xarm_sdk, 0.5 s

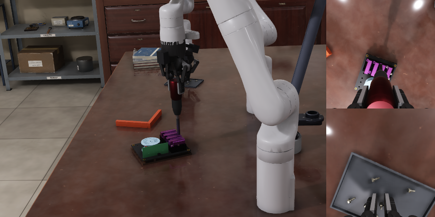R 355 -663 788, 0 0 -100, 99 10 0, 11. L 333 -13 977, 0 -2 -100, -71 70 -1, 38. Camera 175 1571 1524, 12 -92 -36, -99 -10 -7
right.set_servo_cartesian([355.1, -663.4, 788.2, -179.8, -0.1, 95.8])
right.set_gripper_position(107)
left.set_servo_cartesian([332.8, -13.4, 977.4, -179.5, -0.9, -134.7])
left.set_gripper_position(374)

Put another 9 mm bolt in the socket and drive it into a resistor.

right.set_servo_cartesian([355.1, -663.0, 787.2, -179.7, -0.1, 95.8])
left.set_servo_cartesian([332.6, -10.8, 974.2, -179.9, -1.3, -134.7])
left.set_gripper_position(276)
